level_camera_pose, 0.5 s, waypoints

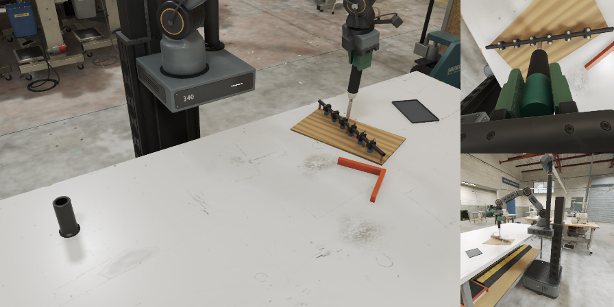R 358 478 1150, 18 97 18, 37 10 -92, 30. Base. Camera 732, 0 57 82, 100 1 0
R590620537518597518537510408030 B500500500

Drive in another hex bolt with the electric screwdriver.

R592618541517598507537500407000
